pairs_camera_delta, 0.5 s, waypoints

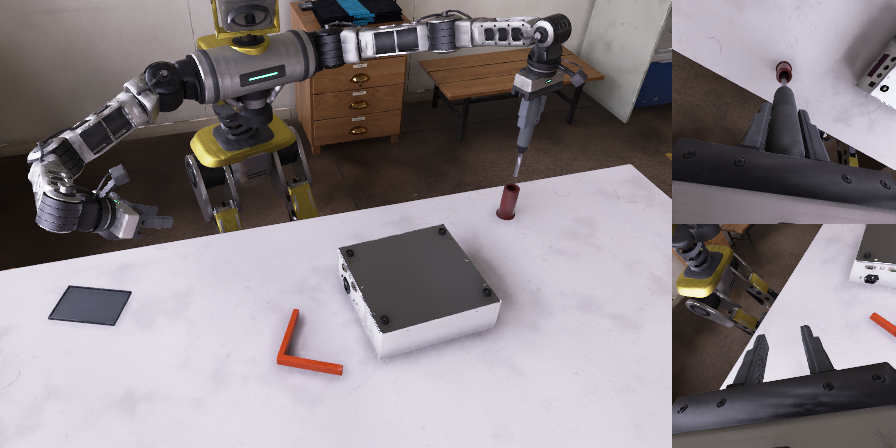R -348 -14 1120, 52 3 85, 77 42 -49, 40. L 444 -239 1313, 0 76 64, -83 35 -42, 30. Base. Camera 1710, 0 -76 -65

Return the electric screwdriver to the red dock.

R: position x=+0 y=+0 z=+0 | L: position x=+0 y=+18 z=+15 grip=-30 | base forward=+0 left=+0 turn_left=+0.0
